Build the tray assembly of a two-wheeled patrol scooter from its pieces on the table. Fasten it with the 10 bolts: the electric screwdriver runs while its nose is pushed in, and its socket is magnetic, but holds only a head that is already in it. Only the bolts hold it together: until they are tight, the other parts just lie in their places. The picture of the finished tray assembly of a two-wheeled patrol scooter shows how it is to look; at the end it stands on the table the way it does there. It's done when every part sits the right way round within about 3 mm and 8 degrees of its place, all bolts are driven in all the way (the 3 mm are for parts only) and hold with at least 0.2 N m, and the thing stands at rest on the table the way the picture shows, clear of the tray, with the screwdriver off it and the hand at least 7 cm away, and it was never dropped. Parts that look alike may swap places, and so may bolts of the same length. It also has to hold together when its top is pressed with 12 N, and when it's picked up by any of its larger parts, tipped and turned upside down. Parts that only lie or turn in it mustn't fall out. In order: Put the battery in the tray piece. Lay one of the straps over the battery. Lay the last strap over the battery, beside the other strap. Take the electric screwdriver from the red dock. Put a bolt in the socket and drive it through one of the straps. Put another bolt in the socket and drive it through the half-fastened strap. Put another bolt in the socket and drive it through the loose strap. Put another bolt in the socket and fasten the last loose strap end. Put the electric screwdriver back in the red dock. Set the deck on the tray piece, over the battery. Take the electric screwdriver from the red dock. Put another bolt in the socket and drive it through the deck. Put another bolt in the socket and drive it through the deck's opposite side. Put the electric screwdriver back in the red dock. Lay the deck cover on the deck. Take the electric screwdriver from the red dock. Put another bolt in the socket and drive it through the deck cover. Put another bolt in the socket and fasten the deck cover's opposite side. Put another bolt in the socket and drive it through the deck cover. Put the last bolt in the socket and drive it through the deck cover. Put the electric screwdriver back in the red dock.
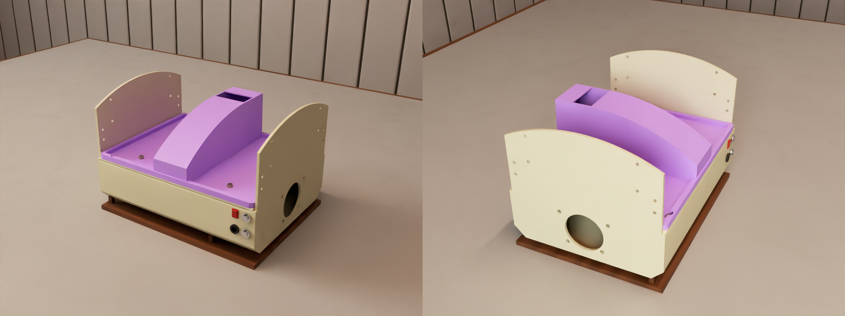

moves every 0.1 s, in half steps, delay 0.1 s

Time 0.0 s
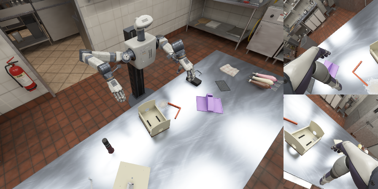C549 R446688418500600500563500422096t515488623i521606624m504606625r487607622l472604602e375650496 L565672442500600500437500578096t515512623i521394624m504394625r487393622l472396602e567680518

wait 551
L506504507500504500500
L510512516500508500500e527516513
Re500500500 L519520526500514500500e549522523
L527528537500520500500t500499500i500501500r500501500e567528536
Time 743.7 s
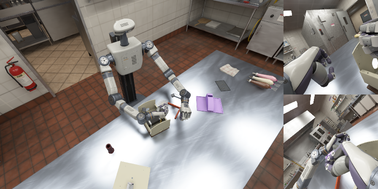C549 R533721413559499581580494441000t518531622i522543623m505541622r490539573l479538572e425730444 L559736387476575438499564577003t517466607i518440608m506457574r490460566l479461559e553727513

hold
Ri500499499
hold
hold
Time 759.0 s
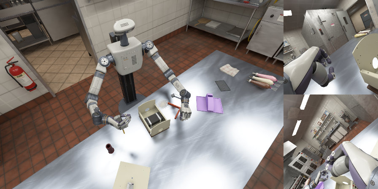C549 R465686366593497536536494407000t518531623i522543623m505541622r490539573l478538572e375720439 L559736387476575438499564577003t517466607i518440608m506457574r490460566l479461559e553727513

R420498445499518502500
R425498449499518502500
R435506456500516500500
R448518465500512500500
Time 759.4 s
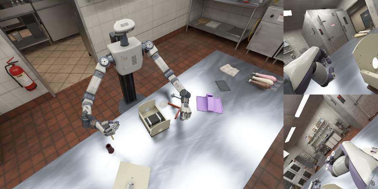C549 R447686353597497523523494403000t518531623i522543623m505541622r490539573l478538572e370717440 L559736387476575438499564577003t517466607i518440608m506457574r490460566l479461559e553727513

R461526475499510502500
R476530486e492504507
R488532497
R496530500502502501500
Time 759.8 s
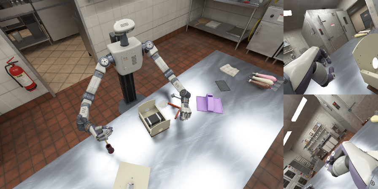C549 R438691347599497516516494401000t518531623i522543623m505541622r490539573l478538572e369718441 L559736387476575438499564577003t517466607i518440608m506457574r490460566l479461559e553727513

R499522502
R501512503
hold
hold
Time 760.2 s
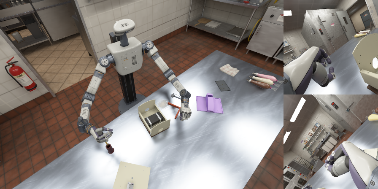C549 R438696347599497515515495401000t518531623i522543623m505541622r490539573l478538572e369720442 L559736387476575438499564577003t517466607i518440608m506457574r490460566l479461559e553727513

R500498500
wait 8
Rt500505499
hold
hold
hold
hold
hold
hold
R500500500
R500504500499500502500
R500512500
